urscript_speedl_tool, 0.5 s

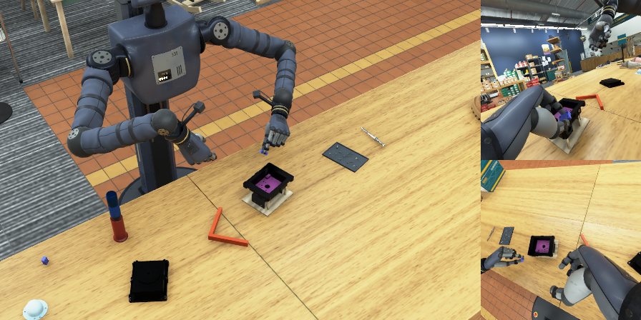R -106 1134 1310, 20 61 76, 56 57 -61, 24, tips 15 20 124, 15 74 125, 6 44 74, -10 40 66, -22 39 59. L 80 1286 1473, -39 73 -56, -19 53 83, 4, tips 16 -33 124, 16 -58 126, 7 -45 64, -10 -43 57, -22 -42 52. Base. Camera 1415, 0 67 74, 100 1 0

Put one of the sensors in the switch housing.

speedl(in_tool([-0.017, 0.063, 0.047, 0.47, 0.51, 0.08]), a=5) # right
rq_move(190) # right
set_thumb([0.000, 0.000, 0.000]) # right
set_index([0.000, 0.000, 0.000]) # right
set_middle([0.000, 0.000, 0.000]) # right
set_ring([0.000, 0.000, 0.000]) # right
set_little([0.000, 0.000, 0.000]) # right
speedl(in_tool([0.092, -0.063, 0.024, 0.54, 0.23, -0.42]), a=5) # left
rq_move(254) # left
set_thumb([0.000, 0.000, 0.000]) # left
set_index([0.000, 0.000, 0.000]) # left
set_middle([0.000, 0.000, 0.000]) # left
set_ring([0.000, 0.000, 0.000]) # left
set_little([0.000, 0.000, 0.000]) # left
set_base([0.000, 0.000, 0.000])
